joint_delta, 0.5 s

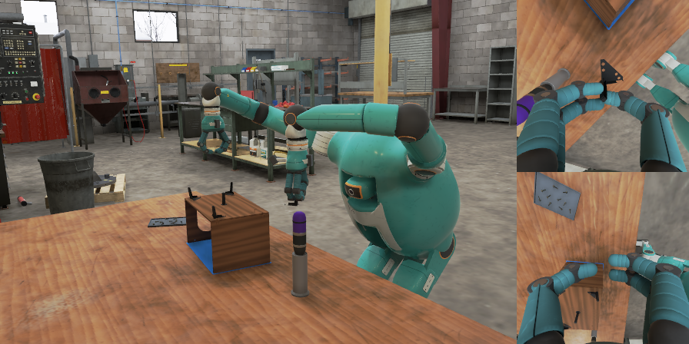R joints 131 96 -80 88 -72 108 24, 490 -420 1033, 0 2 -100, -100 0 0, 14, tips 0 -16 129, 12 15 130, -12 15 131. L joints 139 63 -90 99 -65 90 -82, 498 124 970, -1 1 -100, -84 -55 1, 0, tips 0 7 129, 12 -8 130, -12 -5 129. Torso joints 356. Base. Camera 1261 1161 1319, -51 -84 -20, -85 52 -3

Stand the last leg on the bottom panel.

R500500500500500501501501t500500500i500500500m500500500 L538317458293539512799500t500498498i500502498m500499500 B500500500
